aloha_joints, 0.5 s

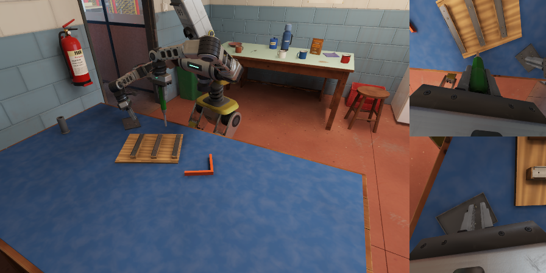R joints 49 54 -54 97 -91 93 -110, 407 -237 54, -20 31 -93, 57 81 15, 13. L joints 126 16 -107 107 -58 76 91, 350 11 249, 0 0 -100, 17 -99 0, 28. Torso joints 358. Base. Camera 977 959 734, -59 -60 -55, -71 70 -1
[2.195, 0.282, -1.868, 1.861, -1.011, 1.326, 1.592, 0.25, 0.861, 0.935, -0.945, 1.693, -1.590, 1.618, -1.916, 0.12, 0.358, 0.000, 0.000, 0.000]

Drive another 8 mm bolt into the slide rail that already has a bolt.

[2.228, 0.515, -1.915, 2.123, -1.068, 1.305, 1.613, 0.00, 0.884, 0.987, -1.054, 1.892, -1.933, 1.609, -1.976, 0.12, 0.358, 0.000, 0.000, 0.000]
